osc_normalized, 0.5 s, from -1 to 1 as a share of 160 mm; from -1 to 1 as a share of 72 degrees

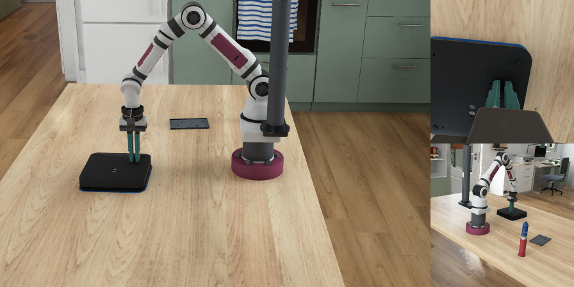R 396 36 53, 0 0 -100, -100 3 0, 7. Camera 144 1802 893, 0 -91 -41, -100 0 1

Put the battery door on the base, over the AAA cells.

[0.001, 0.000, 0.003, 0.001, -0.002, 0.000, 0.41]
